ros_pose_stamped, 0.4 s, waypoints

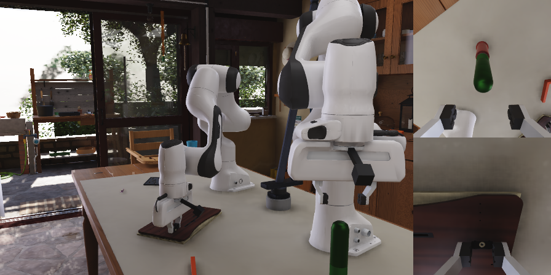R 486 87 35, 0 1 -100, 77 64 0, 23. L 367 681 285, 1 0 -100, 87 -50 1, 58. Camera 863 1145 487, -42 -90 -14, -90 43 -1
right_pose: {position: {x: 0.4862, y: 0.0866, z: 0.0353}, orientation: {x: -0.424, y: -0.906, z: -0.005, w: 0.005}}
right_gripper: {position: 0.0226}
left_pose: {position: {x: 0.3668, y: 0.6808, z: 0.2851}, orientation: {x: 0.866, y: 0.500, z: 0.001, w: 0.003}}
left_gripper: {position: 0.0578}

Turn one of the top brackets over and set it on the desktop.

right_pose: {position: {x: 0.4856, y: 0.0874, z: 0.0331}, orientation: {x: -0.429, y: -0.903, z: -0.005, w: 0.007}}
right_gripper: {position: 0.0201}
left_pose: {position: {x: 0.3669, y: 0.6807, z: 0.2852}, orientation: {x: 0.866, y: 0.500, z: 0.001, w: 0.003}}
